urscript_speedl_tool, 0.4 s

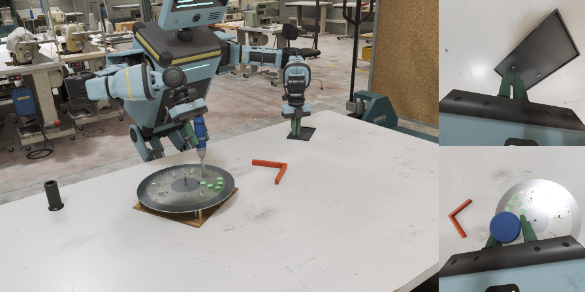R -85 458 1137, 34 87 -37, -74 0 -67, 34. L 292 619 1562, 0 100 -1, 99 0 15, 7. Base. Camera 645, -2 39 92, 100 6 0

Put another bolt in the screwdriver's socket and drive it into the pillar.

speedl(in_tool([0.000, 0.000, 0.000, 0.00, 0.00, 0.00]), a=5) # right
rq_move(255) # right
speedl(in_tool([0.000, 0.000, 0.000, 0.00, 0.00, 0.00]), a=5) # left
rq_move(235) # left
set_base([0.000, 0.000, 0.000])
